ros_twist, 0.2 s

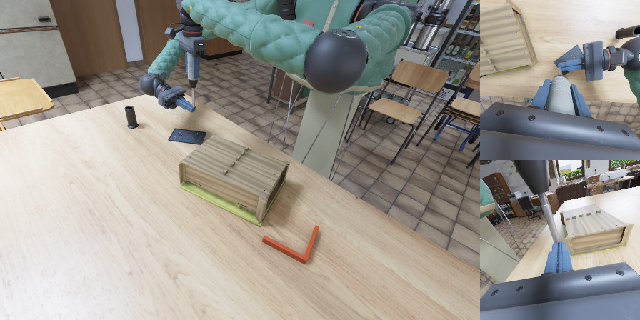R 673 -79 165, -46 87 -19, 88 47 0, 2. L 667 -71 308, 1 -1 -100, 4 -100 1, 37. Base. Camera 1028 725 621, -48 -61 -63, -83 55 9

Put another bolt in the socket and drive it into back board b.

right_twist: {linear: {x: 0.000, y: 0.000, z: 0.000}, angular: {x: 0.00, y: 0.00, z: 0.00}}
right_gripper: {position: 0.000}
left_twist: {linear: {x: -0.002, y: 0.002, z: 0.000}, angular: {x: -0.02, y: -0.04, z: -0.66}}
left_gripper: {position: 0.027}
cmd_vel: {linear: {x: 0.000, y: 0.000}, angular: {z: 0.00}}
